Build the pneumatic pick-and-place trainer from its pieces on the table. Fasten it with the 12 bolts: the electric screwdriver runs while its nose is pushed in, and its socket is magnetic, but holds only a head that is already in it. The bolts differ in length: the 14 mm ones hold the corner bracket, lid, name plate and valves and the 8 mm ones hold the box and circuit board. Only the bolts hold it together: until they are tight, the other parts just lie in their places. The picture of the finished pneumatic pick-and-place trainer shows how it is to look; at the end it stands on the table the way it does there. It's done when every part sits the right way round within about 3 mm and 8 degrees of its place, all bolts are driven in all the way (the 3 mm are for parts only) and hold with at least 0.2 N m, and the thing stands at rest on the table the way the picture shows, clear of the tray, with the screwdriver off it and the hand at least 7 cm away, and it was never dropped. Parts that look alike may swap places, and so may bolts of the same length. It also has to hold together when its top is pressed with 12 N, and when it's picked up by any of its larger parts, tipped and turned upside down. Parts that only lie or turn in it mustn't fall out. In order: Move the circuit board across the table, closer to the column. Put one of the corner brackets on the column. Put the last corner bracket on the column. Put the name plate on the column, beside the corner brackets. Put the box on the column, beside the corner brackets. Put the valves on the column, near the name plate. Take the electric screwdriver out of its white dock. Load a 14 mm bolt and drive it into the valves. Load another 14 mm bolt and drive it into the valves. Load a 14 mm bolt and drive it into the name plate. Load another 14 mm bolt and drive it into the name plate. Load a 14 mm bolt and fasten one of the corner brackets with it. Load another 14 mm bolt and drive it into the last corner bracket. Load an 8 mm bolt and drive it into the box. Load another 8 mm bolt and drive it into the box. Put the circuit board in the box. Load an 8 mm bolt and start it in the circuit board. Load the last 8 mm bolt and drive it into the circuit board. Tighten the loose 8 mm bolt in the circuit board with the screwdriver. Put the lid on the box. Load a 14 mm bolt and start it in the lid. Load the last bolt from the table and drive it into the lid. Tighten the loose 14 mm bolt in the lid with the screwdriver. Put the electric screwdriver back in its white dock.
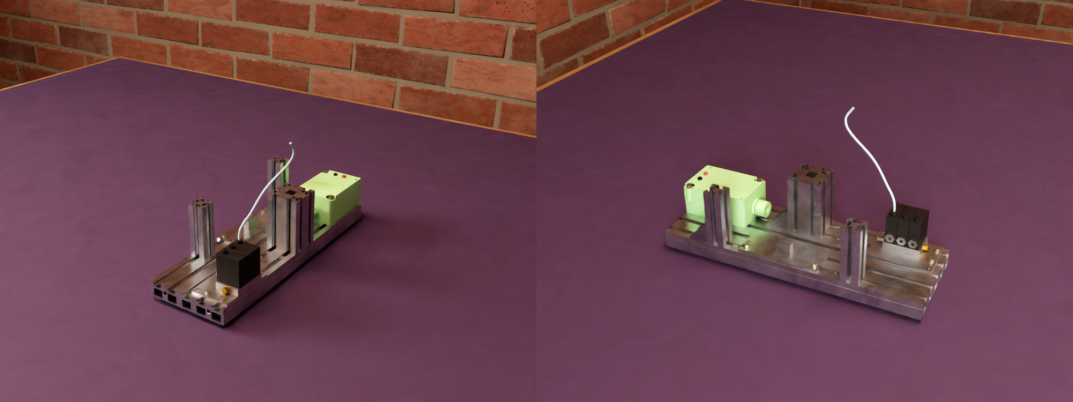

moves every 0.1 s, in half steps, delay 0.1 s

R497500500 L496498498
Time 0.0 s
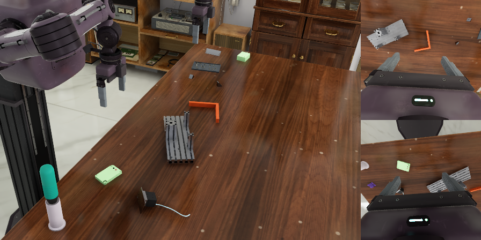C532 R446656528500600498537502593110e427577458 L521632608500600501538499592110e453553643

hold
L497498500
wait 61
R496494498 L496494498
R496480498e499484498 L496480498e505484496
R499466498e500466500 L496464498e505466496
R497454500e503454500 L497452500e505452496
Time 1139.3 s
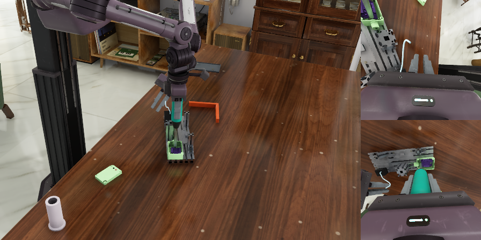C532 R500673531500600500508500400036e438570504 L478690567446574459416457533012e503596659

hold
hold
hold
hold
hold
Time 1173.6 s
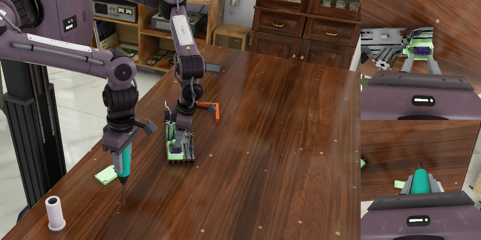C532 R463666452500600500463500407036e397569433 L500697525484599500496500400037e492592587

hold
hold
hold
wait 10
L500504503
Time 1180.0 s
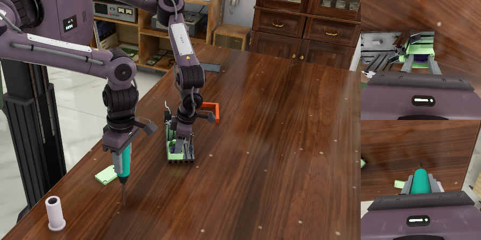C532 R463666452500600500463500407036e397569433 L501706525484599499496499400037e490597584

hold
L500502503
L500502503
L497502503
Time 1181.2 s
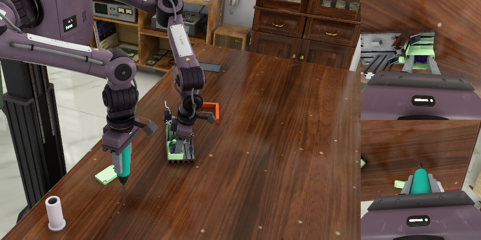C532 R463666452500600500463500407036e398569433 L501706525484599500496499400033e489598583

hold
hold
hold
hold
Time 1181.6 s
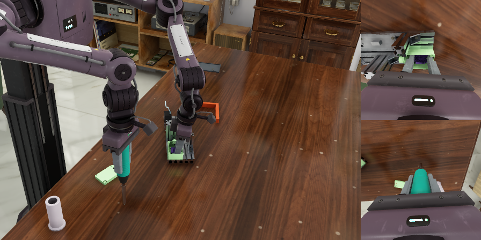C532 R463666452500600500463500407036e398569433 L501706525484599500496499400033e489598583

hold
hold
hold
hold
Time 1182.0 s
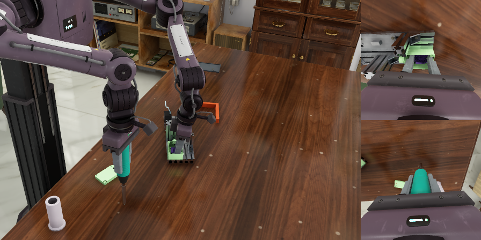C532 R463666452500600500463500407036e398569433 L501706525484599500496499400033e489598583

hold
hold
hold
hold
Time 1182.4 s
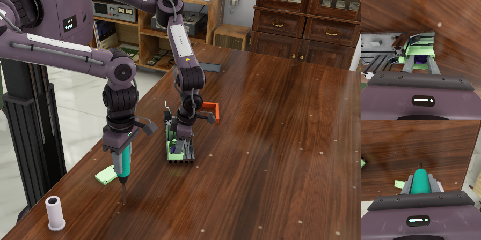C532 R463666452500600500463500407036e398569433 L501706525484599500496499400033e489598583

hold
hold
hold
hold
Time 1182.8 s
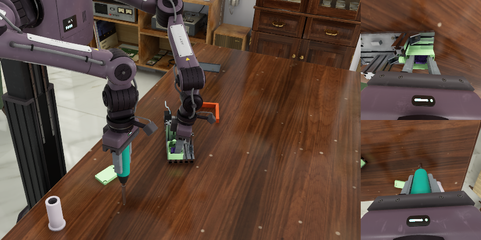C532 R463666452500600500463500407036e398569433 L501706525484599500496499400033e489598583

hold
hold
hold
hold
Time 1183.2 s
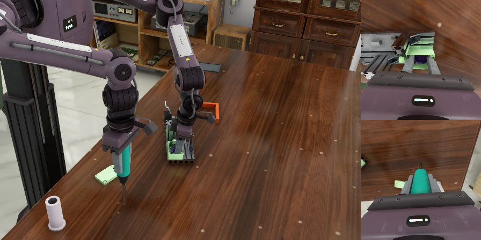C532 R463666452500600500463500407036e398569433 L501706525484599500496499400033e489598583

hold
hold
hold
hold
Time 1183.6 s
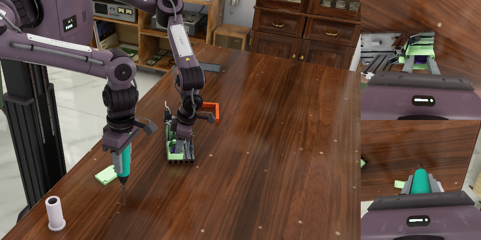C532 R463666452500600500463500407036e398569433 L501706525484599500496499400033e489598583

hold
hold
hold
hold
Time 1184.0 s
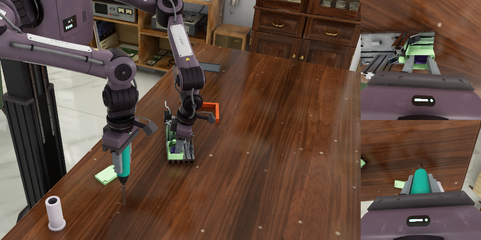C532 R463666452500600500463500407036e398569433 L501706525484599500496499400033e489598583

hold
hold
hold
hold
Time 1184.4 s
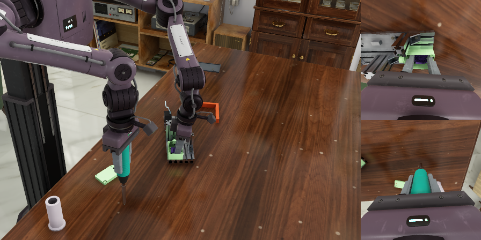C532 R463666452500600500463500407036e398569433 L501706525484599500496499400033e489598583

hold
hold
hold
hold
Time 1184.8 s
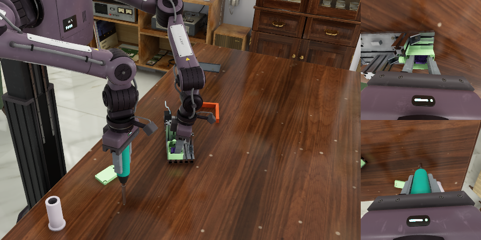C532 R463666452500600500463500407036e398569433 L501706525484599500496499400033e489598583

hold
hold
hold
hold
